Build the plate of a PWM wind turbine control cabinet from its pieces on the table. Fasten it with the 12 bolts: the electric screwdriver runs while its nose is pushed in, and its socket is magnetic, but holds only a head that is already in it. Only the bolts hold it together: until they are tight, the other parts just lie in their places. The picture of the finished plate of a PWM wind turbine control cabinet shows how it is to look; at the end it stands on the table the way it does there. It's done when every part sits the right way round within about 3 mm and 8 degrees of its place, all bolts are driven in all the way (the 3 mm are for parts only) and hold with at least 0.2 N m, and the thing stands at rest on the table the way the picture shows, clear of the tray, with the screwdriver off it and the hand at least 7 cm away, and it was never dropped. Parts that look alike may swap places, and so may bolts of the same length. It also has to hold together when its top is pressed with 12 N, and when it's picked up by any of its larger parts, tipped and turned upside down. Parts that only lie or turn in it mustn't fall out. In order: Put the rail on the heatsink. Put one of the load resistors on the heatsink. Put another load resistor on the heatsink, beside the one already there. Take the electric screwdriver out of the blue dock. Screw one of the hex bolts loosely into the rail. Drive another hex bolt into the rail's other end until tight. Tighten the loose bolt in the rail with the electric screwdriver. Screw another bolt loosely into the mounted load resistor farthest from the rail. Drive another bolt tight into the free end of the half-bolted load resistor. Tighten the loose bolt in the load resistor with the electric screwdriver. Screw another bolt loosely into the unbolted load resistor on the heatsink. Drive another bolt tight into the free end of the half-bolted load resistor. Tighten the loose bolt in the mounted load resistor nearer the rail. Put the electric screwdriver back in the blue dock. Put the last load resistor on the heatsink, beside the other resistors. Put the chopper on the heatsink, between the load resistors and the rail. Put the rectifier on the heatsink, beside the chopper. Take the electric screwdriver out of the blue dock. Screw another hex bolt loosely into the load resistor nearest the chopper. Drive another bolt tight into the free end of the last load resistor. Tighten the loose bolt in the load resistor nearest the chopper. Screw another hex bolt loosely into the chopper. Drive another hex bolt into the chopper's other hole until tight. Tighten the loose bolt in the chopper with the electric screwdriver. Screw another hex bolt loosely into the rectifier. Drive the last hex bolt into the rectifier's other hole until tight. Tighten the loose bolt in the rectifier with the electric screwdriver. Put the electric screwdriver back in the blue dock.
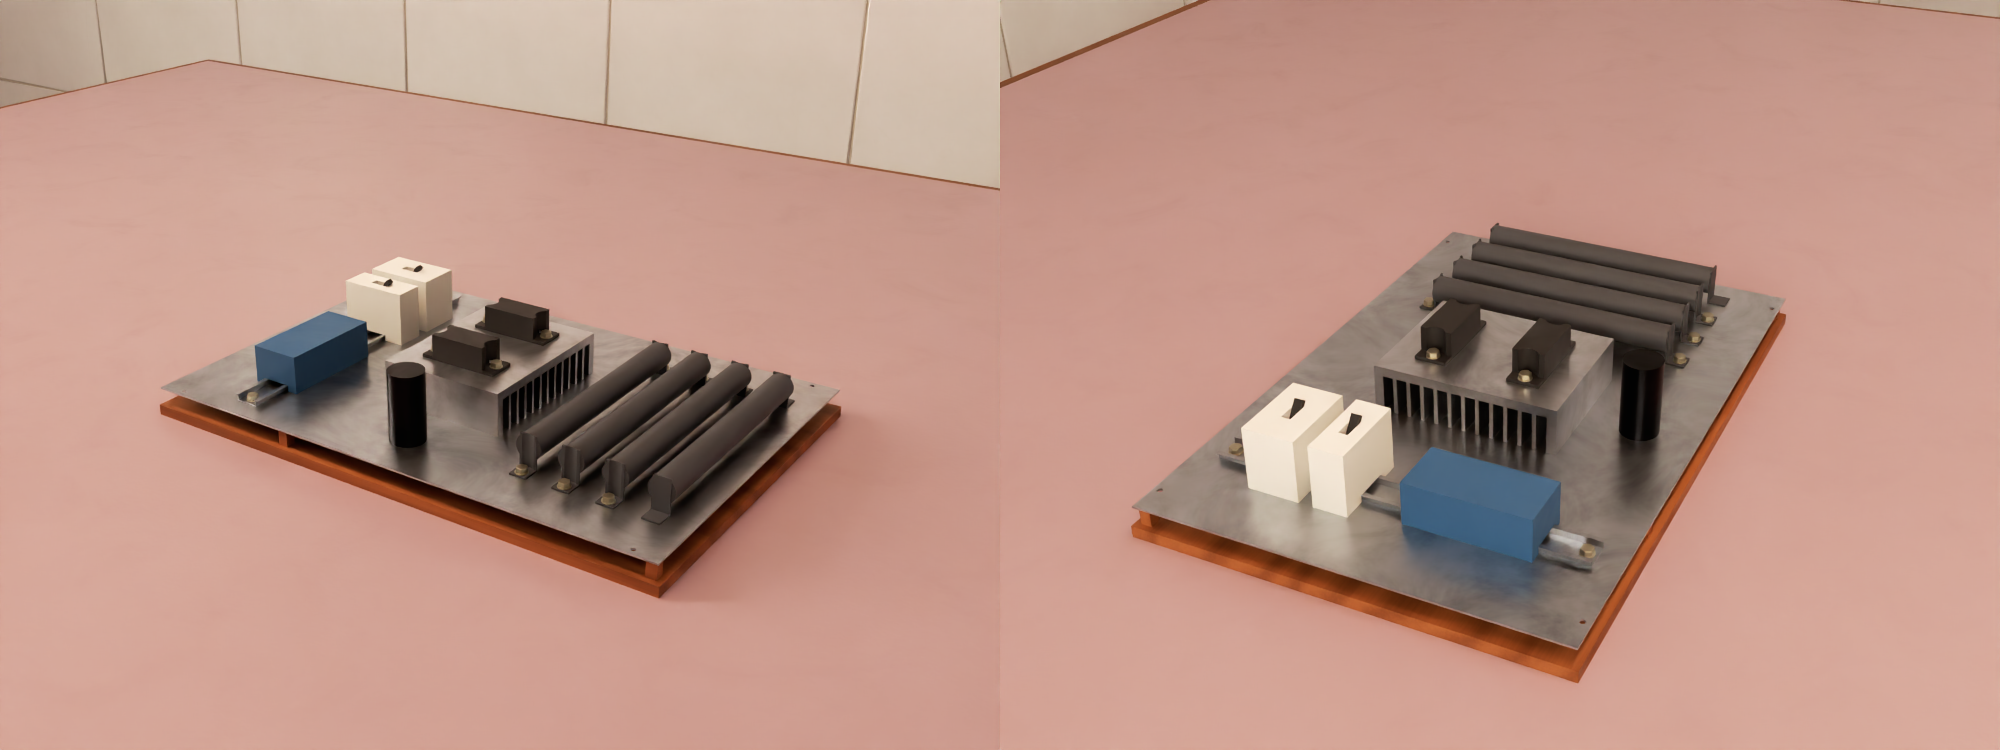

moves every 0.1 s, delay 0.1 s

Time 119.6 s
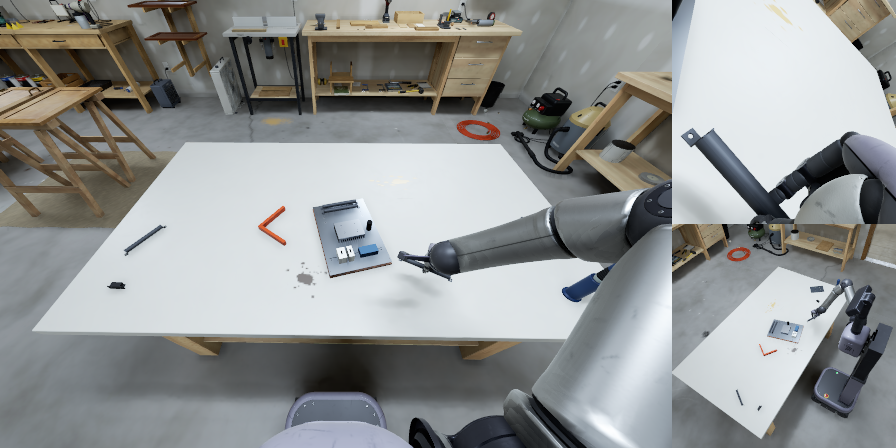C550 R565648333498600494546506589004t513527605i513550606m505537556r491535550e581540280 E500550

B522564499
B522566500
B522567500
B522568499
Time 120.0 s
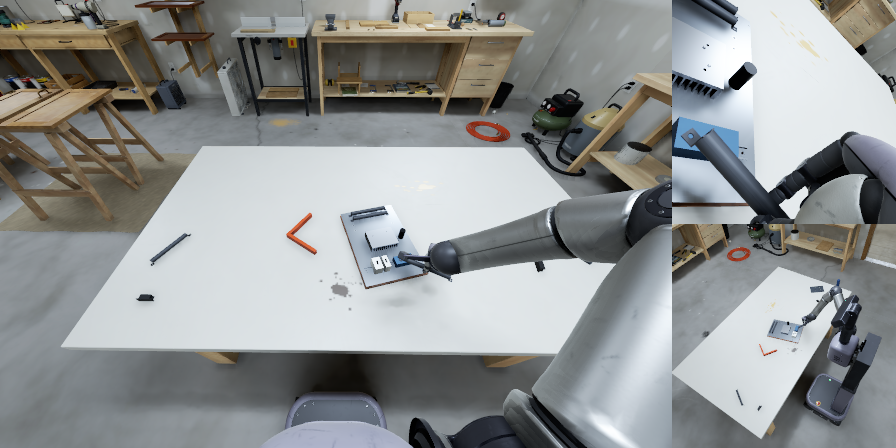C550 R565648333498600494546506589004t513527605i513550606m505537556r491535550e582540279 E500550

B522567499
B522565499
B521561500
R500499500 B519558500
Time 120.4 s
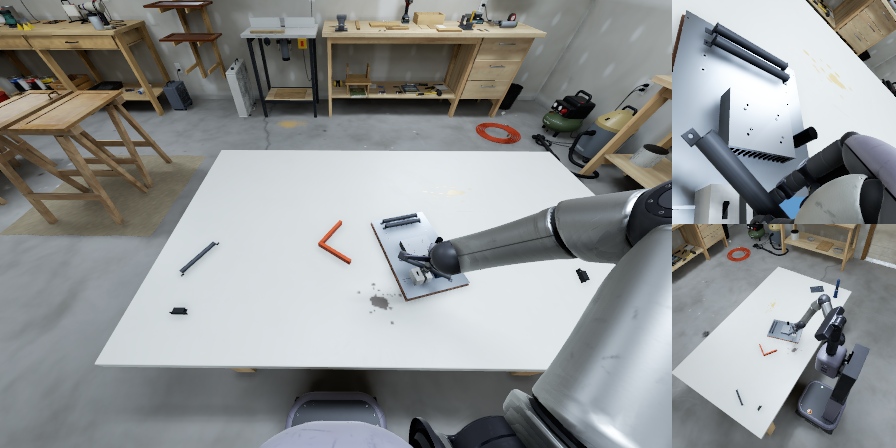C550 R566648333498600494546506589004t513527605i513550606m505537556r491535550e583540279 E500550

B518554499
Ri501494498 B516549499
B514543500
B512537500
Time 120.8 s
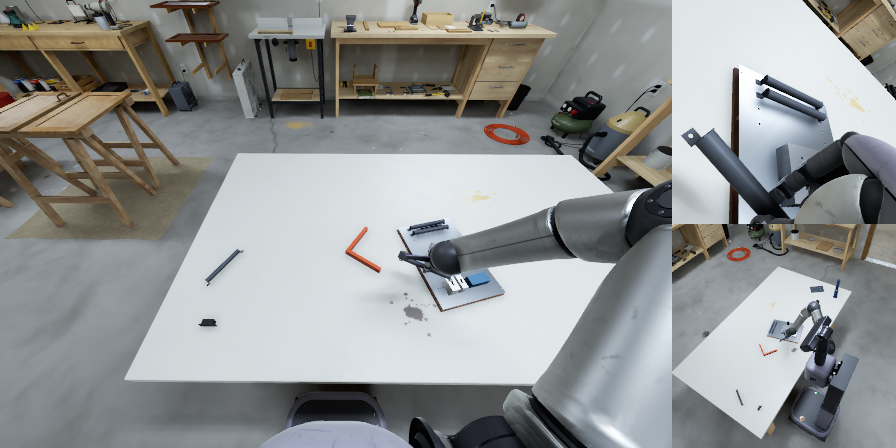C550 R566648333498600494546506589004t513527605i513550606m505537556r491535550e582540280 E500550

B511531500
B508524500
B505516500
B503508499
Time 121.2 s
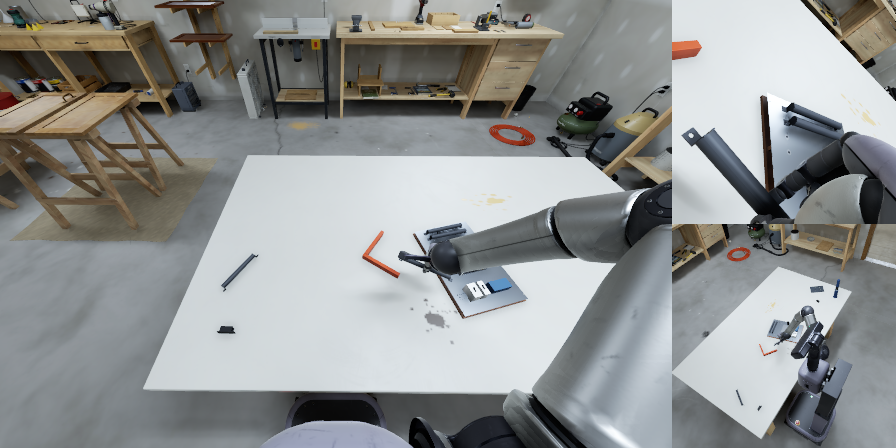C550 R566648333498600494546506589004t513527604i513550606m505537556r491535550e580540280 E500550

hold
hold
hold
hold
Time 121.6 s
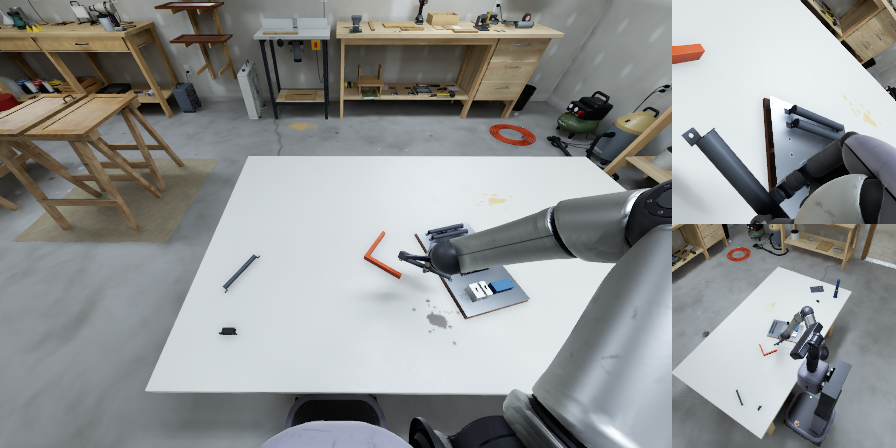C550 R565648333498600494546506589004t513527604i513550606m505537556r491535550e578540281 E500550

hold
hold
hold
hold
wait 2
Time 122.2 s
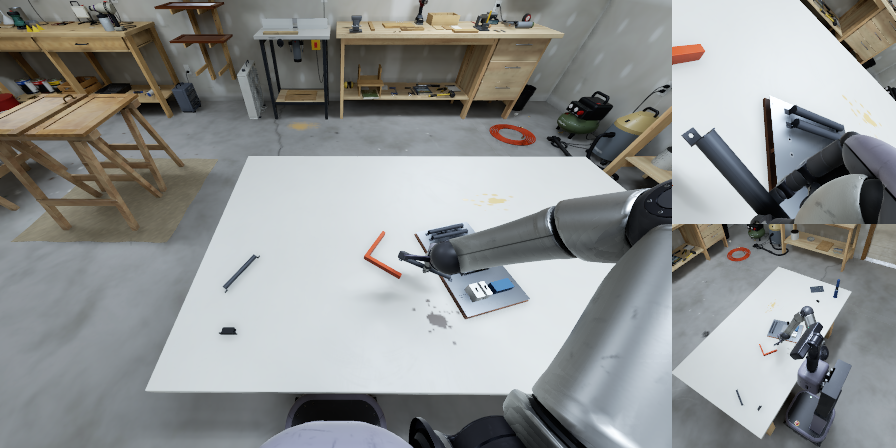C550 R565648333498600494546506589004t513527604i513550606m505537556r491535550e579540281 E500550

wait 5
R500499501
R504500504501497500500
R510502510501493500500
R520505518502488499500
R530507528503483499500
